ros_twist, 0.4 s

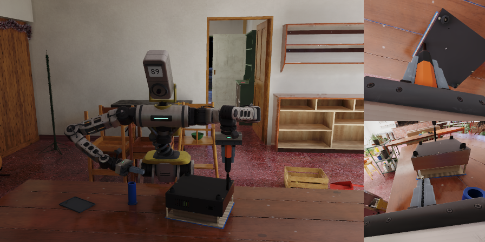R 299 -75 129, 17 97 -18, 99 -16 5, 2. L 458 344 258, 1 1 -100, 2 -100 -1, 27. Base. Camera 1741 262 702, -97 -9 -21, -9 100 -1

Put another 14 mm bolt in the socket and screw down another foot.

right_twist: {linear: {x: -0.029, y: 0.077, z: 0.004}, angular: {x: 0.39, y: 0.05, z: -0.01}}
right_gripper: {position: 0.000}
left_twist: {linear: {x: 0.000, y: 0.000, z: 0.000}, angular: {x: 0.00, y: 0.00, z: 0.00}}
left_gripper: {position: 0.008}
cmd_vel: {linear: {x: 0.000, y: 0.000}, angular: {z: 0.000}}
